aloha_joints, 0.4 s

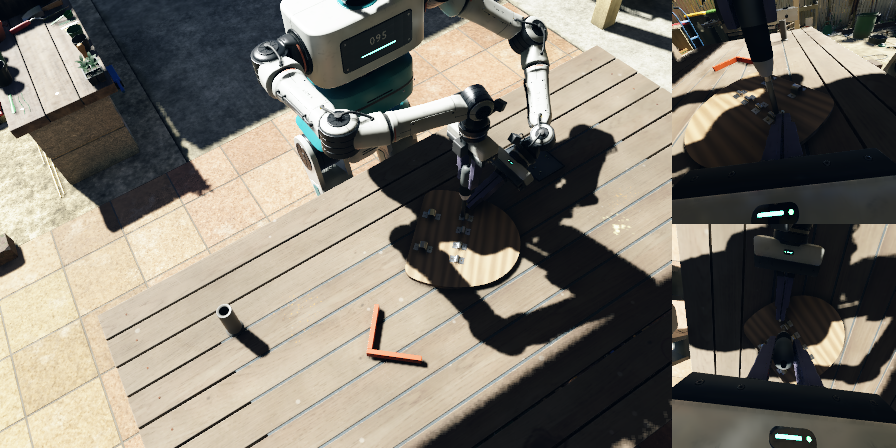R joints 92 3 -93 79 -87 88 -14, 452 51 175, 0 1 -100, 100 -1 0, 31. L joints 40 47 -69 81 -48 52 -98, 437 86 28, -1 -89 -45, -100 1 0, 2. Torso joints 368. Base. Camera 1113 -584 1287, -54 21 -81, 51 85 -12
[0.699, 0.817, -1.204, 1.410, -0.834, 0.905, -1.704, 0.01, 1.612, 0.045, -1.620, 1.372, -1.522, 1.528, -0.240, 0.25, 0.368, 0.000, 0.000, 0.000]

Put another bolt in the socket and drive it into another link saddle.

[0.701, 0.814, -1.210, 1.407, -0.844, 0.900, -1.701, 0.00, 1.603, 0.042, -1.627, 1.362, -1.525, 1.523, -0.246, 0.17, 0.367, 0.000, 0.000, 0.000]
